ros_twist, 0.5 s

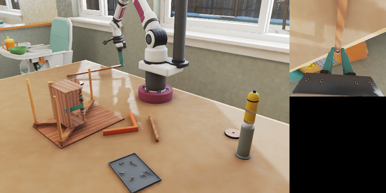R -123 -386 826, -10 6 -99, -54 -84 0, 21. Camera 865 758 1261, -66 -64 -40, -69 72 0

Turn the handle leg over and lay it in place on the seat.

twist: {linear: {x: 0.036, y: -0.031, z: 0.188}, angular: {x: 0.29, y: 0.44, z: 0.01}}
gripper: {position: 0.001}
